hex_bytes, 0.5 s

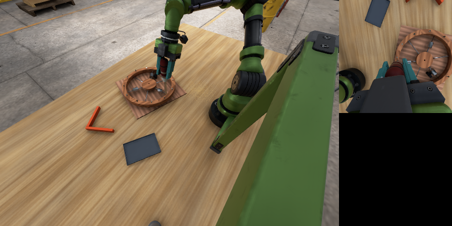R -24 342 430, -19 94 -29, -83 0 56, 39. Camera 534, 0 83 55, 100 0 0

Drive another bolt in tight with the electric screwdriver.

5D97D76CC956801457AFC
